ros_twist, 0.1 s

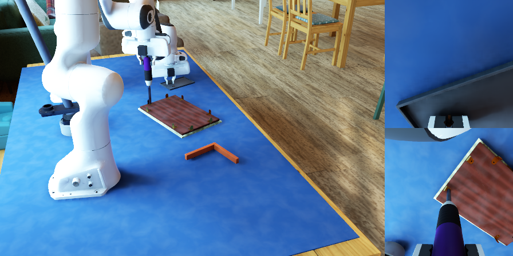R 330 99 210, 0 1 -100, 84 -54 -1, 31. L 473 320 18, 0 0 -100, 100 -6 0, 6. Camera 60 -1442 758, 25 84 -49, 96 -29 -2

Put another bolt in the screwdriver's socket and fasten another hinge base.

right_twist: {linear: {x: 0.000, y: 0.000, z: 0.000}, angular: {x: 0.00, y: 0.00, z: 0.00}}
right_gripper: {position: 0.000}
left_twist: {linear: {x: -0.001, y: -0.004, z: -0.002}, angular: {x: 0.02, y: -0.02, z: -0.01}}
left_gripper: {position: 0.021}
